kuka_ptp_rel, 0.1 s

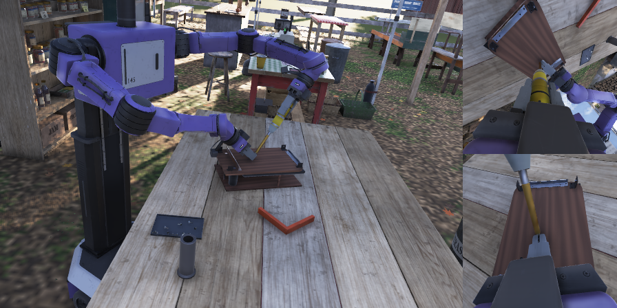R joints 72 6 77 85 -129 -38 53, 490 198 92, 37 65 -67, 87 -50 0, 2. L joints 101 51 73 68 -12 -114 53, 549 297 257, -26 -45 -86, 6 -89 45, 34. Torso joints 772. Base. Camera 1014 -883 685, -44 78 -45, 84 53 10

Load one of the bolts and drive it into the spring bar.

R: GRIP(0.0)
L: PTP_REL {A1 0.03, A2 -0.18, A3 -0.02, A4 -0.15, A5 0.07, A6 -0.03, A7 0.04}
L: GRIP(0.4)
